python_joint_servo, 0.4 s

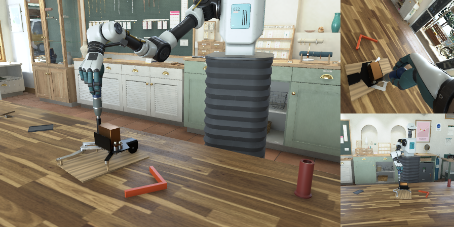R joints 43 31 66 39 -77 -27, 600 -453 260, 1 -2 -100, 97 25 0, 23, tips 17 27 125, 24 64 125, 7 66 125, -10 43 55, -22 42 50. Torso joints 444. Base. Camera 1545 139 474, -92 -30 -27, -31 95 0
arm.servo_j([0.752, 0.535, 1.145, 0.687, -1.350, -0.473])
arm.gripper.move(0.023)
arm.move_thumb(0.017, 0.027, 0.125)
arm.move_index(0.024, 0.064, 0.125)
arm.move_middle(0.007, 0.066, 0.125)
arm.move_ring(-0.010, 0.043, 0.055)
arm.move_little(-0.022, 0.042, 0.050)
torso.move(0.444)
base.move(0.000, 0.000, 0.000)

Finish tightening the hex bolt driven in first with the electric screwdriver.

arm.servo_j([0.748, 0.534, 1.138, 0.690, -1.345, -0.477])
arm.gripper.move(0.008)
arm.move_thumb(0.017, 0.061, 0.111)
arm.move_index(0.022, 0.048, 0.119)
arm.move_middle(0.006, 0.049, 0.117)
arm.move_ring(-0.010, 0.042, 0.056)
arm.move_little(-0.021, 0.042, 0.050)
